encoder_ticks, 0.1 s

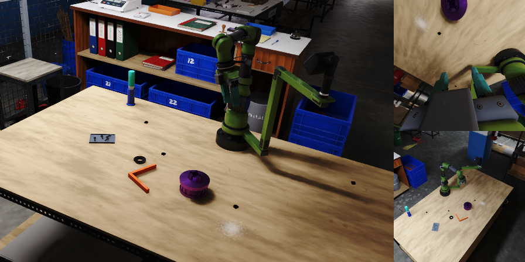R joints -45 -7 -3 97 -18 110 1, 179 246 347, -22 23 -95, 6 -97 -24, 56. Camera 853 1462 948, -36 -80 -47, -93 36 10
1540,1964,2013,3157,1844,3295,2063,56

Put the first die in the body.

1540,1906,1978,3159,1910,3397,1941,56
